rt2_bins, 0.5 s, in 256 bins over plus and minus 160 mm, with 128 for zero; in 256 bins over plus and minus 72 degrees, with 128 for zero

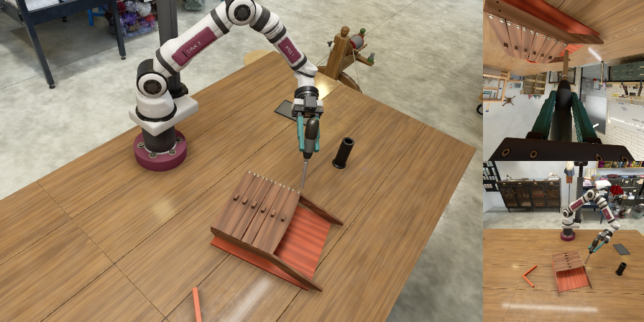R 429 168 213, 61 -70 -37, 76 66 -1, 29. Camera 682 -484 829, -41 56 -72, 75 65 8

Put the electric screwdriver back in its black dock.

0 140 202 148 138 141 157 255
